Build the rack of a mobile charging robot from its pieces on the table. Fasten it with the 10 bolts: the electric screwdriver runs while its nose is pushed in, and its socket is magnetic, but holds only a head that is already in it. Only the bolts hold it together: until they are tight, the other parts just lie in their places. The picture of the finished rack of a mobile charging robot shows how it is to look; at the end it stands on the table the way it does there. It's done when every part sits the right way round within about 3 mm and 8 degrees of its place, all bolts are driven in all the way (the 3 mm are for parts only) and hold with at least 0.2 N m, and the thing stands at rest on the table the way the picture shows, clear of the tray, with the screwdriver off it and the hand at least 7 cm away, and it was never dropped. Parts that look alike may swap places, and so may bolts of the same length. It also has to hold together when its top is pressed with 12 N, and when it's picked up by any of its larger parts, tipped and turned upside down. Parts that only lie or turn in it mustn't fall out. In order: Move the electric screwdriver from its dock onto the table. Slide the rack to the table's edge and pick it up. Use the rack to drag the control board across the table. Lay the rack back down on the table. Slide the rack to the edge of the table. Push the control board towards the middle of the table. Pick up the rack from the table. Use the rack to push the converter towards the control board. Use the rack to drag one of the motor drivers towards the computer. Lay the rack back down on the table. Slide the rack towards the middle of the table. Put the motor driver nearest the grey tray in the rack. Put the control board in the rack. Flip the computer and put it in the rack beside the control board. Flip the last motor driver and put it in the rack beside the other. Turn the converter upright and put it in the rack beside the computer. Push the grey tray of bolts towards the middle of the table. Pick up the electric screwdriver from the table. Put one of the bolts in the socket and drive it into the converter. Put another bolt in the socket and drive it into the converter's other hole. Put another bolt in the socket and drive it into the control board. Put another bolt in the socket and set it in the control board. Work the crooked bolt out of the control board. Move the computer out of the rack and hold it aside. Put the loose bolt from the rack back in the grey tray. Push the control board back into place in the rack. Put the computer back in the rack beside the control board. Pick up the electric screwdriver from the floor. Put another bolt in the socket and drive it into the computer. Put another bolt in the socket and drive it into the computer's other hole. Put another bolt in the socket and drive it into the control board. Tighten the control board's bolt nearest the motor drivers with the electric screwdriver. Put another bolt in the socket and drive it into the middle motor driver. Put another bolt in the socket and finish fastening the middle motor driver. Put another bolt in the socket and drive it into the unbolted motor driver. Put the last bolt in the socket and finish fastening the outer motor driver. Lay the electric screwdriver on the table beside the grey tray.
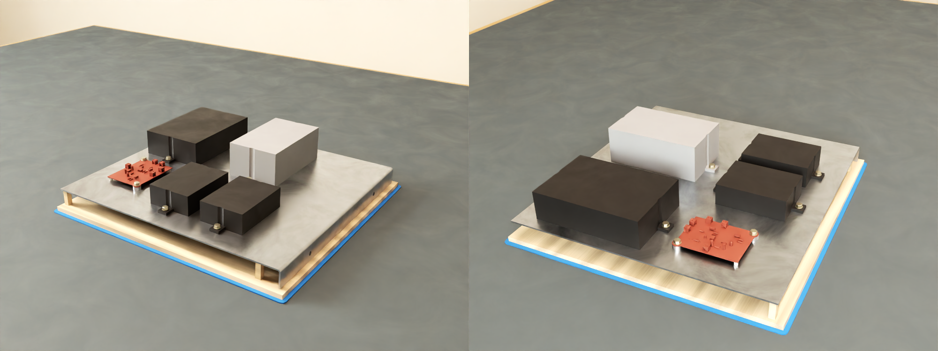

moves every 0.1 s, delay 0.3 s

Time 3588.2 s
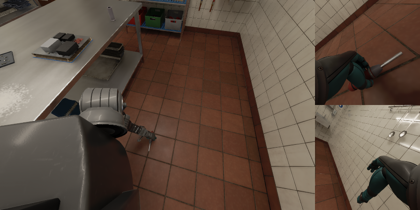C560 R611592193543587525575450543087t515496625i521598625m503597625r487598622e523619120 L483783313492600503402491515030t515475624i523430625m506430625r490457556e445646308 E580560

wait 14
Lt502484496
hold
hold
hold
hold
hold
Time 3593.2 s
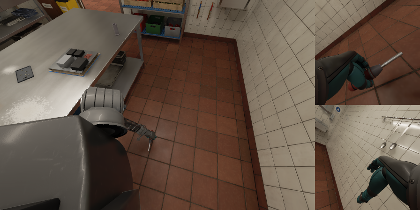C560 R612579192544586525575450543087t515496625i521598625m503597625r487598622e529609116 L484771313492600502402492516030t515475624i523430625m506430625r490457556e431639313 E580560

R501470501e471460519 L498464500e575443471
R501473501e470462520 L498468500e578445470
R500477500e469466520 L498471500e579448469
R500482500e468471520 L497476500e579452469
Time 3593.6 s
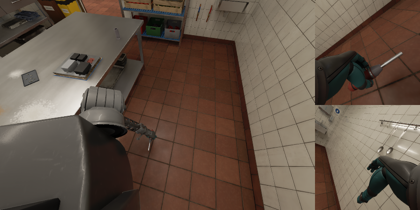C560 R608577188544586525575449543087t515496625i521598625m503597625r487598622e527608111 L480769308492600502402491516030t515475624i523430625m506430625r490457556e422639311 E580560

R501487501e469475520 L497480500e578457470
R501491501e471480519 L497485500e575463472
Re473485518 L498489500e571469474
Re476489516 Le564475477
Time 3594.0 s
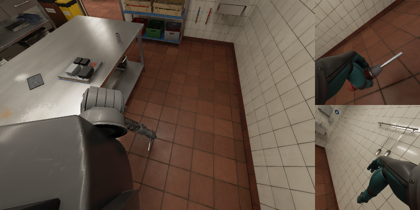C560 R611576192544586526575449543087t515496625i521598625m503597625r487598622e530606115 L484768312492600502402492516030t515475624i523430625m506430625r490457556e426637314 E580560

Re479491515 Le559478480
Re479489515 Le558476481
R500498501e478489515 Le559476480
Re479490513 Lm500509496e556479481
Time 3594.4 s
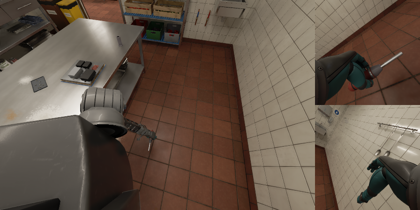C560 R610582192544586525575450543087t515496625i521598625m503597625r487598622e526612116 L482774312492600502402492516030t515475624i523430625m506430625r490457556e428642312 E580560

Re484493510 Le545484485
Re489495507 Le530489490
Li500507498m500509497
hold
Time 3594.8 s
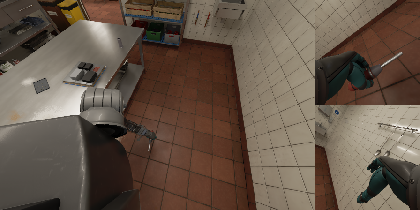C559 R612585193543586526575450543087t515496625i521598625m503597625r487598622e526614119 L483777313492600502401492515030t515475624i523430625m506430625r490457556e437642310 E580560

hold
hold
hold
hold
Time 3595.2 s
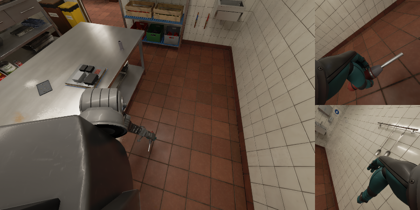C560 R615593193543587525575450544087t515496625i521598625m503597625r487598622e527621120 L485784312492600503401492514029t515475624i524431625m506431624r490457556e448647306 E580560

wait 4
Lt502483496
hold
hold
hold
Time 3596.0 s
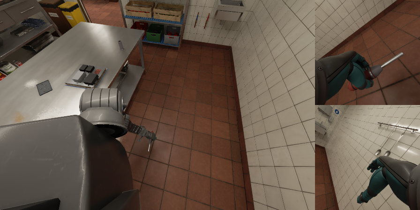C560 R612594192543587525575450543087t515496625i521598625m503597625r487598622e523622121 L484785313492600503402491516029t515475624i524431625m507431624r490457556e446648308 E580560

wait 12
Lt500483495
Lm499508497
hold
Lt501483496
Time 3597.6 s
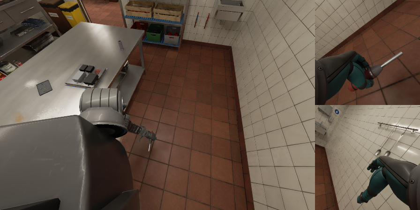C560 R612594192543587525575450543087t515496625i521598625m503597625r487598622e523622121 L484785313492600503402491516029t516475624i524431625m507431624r490457556e446648308 E580560

hold
hold
hold
hold
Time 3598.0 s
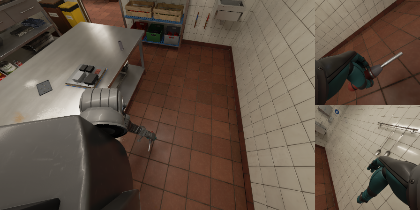C560 R612594192543587525575450543087t515496625i521598625m503597625r487598622e523622121 L484785313492600503402491516029t515475624i524430625m506430624r490457556e446648308 E580560

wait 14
L501498501
L506492501
L513484502
L521475502
L527468503
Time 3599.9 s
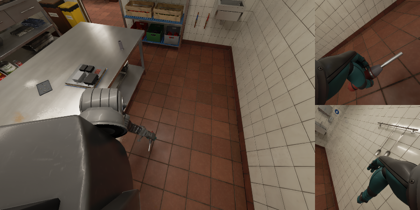C560 R612594192543587525575450543087t515496625i521598625m503597625r487598622e523622121 L484785313492600503402491515029t515475624i524430625m506430624r490457556e446648308 E580560

L531463502
L531462502t501483495
L531461500
L530461499
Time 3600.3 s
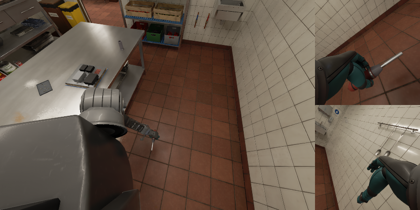C560 R612594192543587525575450543087t515496625i521598625m503597625r487598622e523622121 L493774314491600503402491515029t515475624i524430625m506430624r490457556e437643317 E580560

L530461498
L529461499m500508498
L529460499
L529460498
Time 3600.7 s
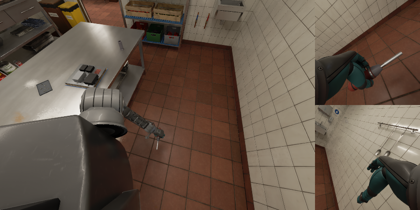C560 R612594192543587525575450543087t515496625i521598625m503597625r487598622e523622121 L505758314491600503402491516029t516475624i524430625m506430624r490457556e435636331 E580560

L528460497m500509497
L527459496
L527458496
L527458496
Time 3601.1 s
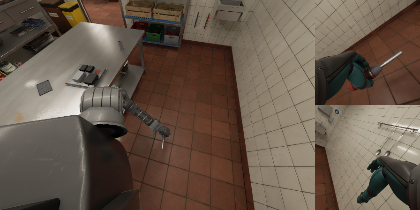C560 R612594192543587525575450543087t515496625i521598625m503597625r487598622e523622121 L517742313492600503402491516029t516474624i524430625m506430625r490457556e439629342 E580560

L525458495
L525458495
L524458494
L525458493
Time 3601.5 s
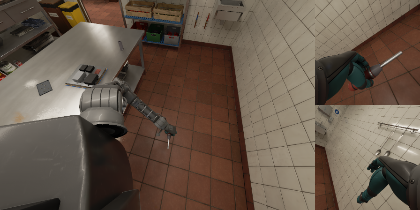C560 R612594192543587525575450543087t515496625i521598625m503597625r487598622e523622121 L528725311492600503402491516029t516474624i524430625m506430625r490457556e443623350 E580560

L524458491
L523458491
L522458492
L522457492t501484496
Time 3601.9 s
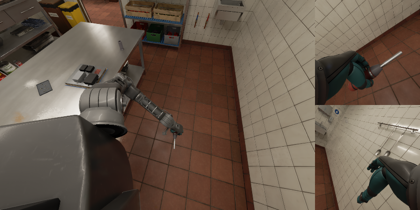C560 R612594192543587525575450543087t515496625i521598625m503597625r487598622e523622121 L538708308492600503402491516029t516474624i524430625m506430625r490457556e448619355 E580560

L522457491
L521457489
L520457488
L520457488
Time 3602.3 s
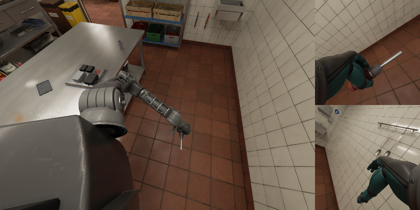C560 R612594192543587525575450543087t515496625i521598625m503597625r487598622e523622121 L546691305492600503402491516029t516474624i524430625m506430625r490457556e453617357 E580560

L520457488
L520456488
L519456488
L519456488
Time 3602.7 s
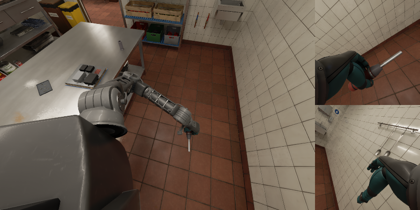C560 R612594192543587525575450543087t515496625i521598625m503597625r487598622e523622121 L555674300492600503402491516029t516474624i524430625m506430625r490457556e461617357 E580560

L519456488
L519457488
L517459489
L515464490
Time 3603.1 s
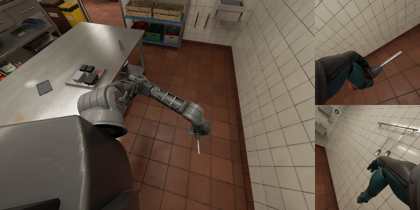C560 R612594192543587525575450543087t515496625i521598625m503597625r487598622e523622121 L562656295492600503402491516029t516474624i524430625m506430625r490457556e471619355 E580560

L511474493
L507484496
L503492499
hold
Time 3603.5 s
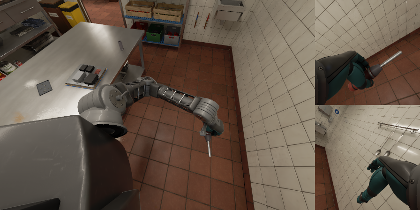C560 R612594192543587525575450543087t515496625i521598625m503597625r487598622e523622121 L569641290492600503402491516029t516474624i524430625m506430625r490457556e483620351 E580560

hold
hold
hold
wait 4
B499500502
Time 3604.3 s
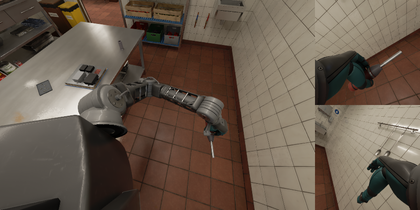C560 R612594192543587525575450543087t515496625i521598625m503597625r487598622e523622121 L570638290492600503402491516029t516474624i524430625m506430625r490457556e487620350 E580560

B497502506
B494503513
B489505521
B485507528
B482509535
B479511542
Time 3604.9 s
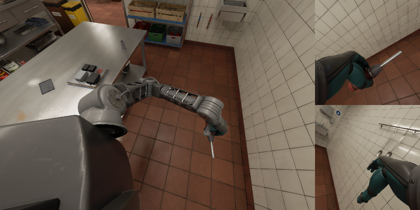C560 R612594194543587525575450543087t515496625i521598625m503597625r487598622e523622121 L569638291492600503402491515029t516474624i524430625m506430625r490457556e487620350 E580560

B475515549
B471518555
B468521560
B466525565
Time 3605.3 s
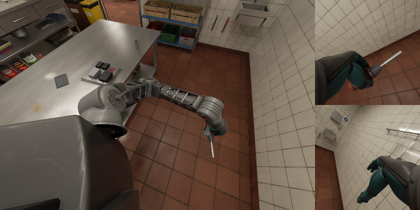C560 R608592190543587525575450544087t515496625i521598625m503597625r487598622e519620116 L565636287492600503402491515029t516474624i524430625m506430625r490457556e485618345 E580560

R500500500 B464529570
L500499501501500500500 B462533575
L499499501 B461538579
L499499500 B460543582
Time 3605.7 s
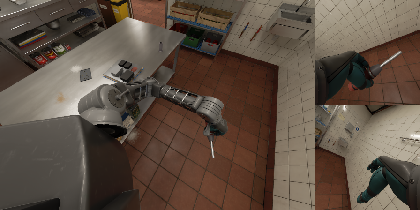C560 R606590194542587526574450545087t515496625i521598625m503597625r487598622e519618117 L561634290492600502401491513029t516474624i524430625m506430625r490457556e481616346 E580560

B461547584
B463552587
B466555588
B468558589
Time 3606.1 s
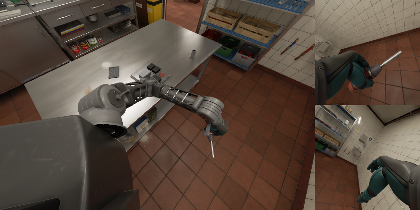C560 R612591199542587526574450546087t515496625i521598625m503597625r487598622e525619120 L566635295492600503401491512029t516474624i524430625m506430625r490457556e487617349 E580560

B471560589
B476561589
B481561588
B485561587
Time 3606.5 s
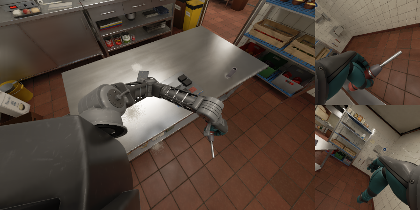C560 R608597202542587526574450546087t515496625i521598625m503597625r487598622e520625122 L562641298492600503401491512029t516474624i524430625m506430625r490457556e483623351 E580560

B489560584
B493557581
B496554578
Lt502484496 B500550574
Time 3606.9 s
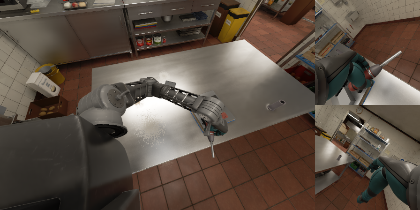C560 R610593199542587526574450545087t515496625i521598625m503597625r487598622e521621120 L565637295492600503401491513029t516474624i524430625m506430625r490457556e485619349 E580560

B503545570
B504541565
Lt501484496 B505537560
B507532553
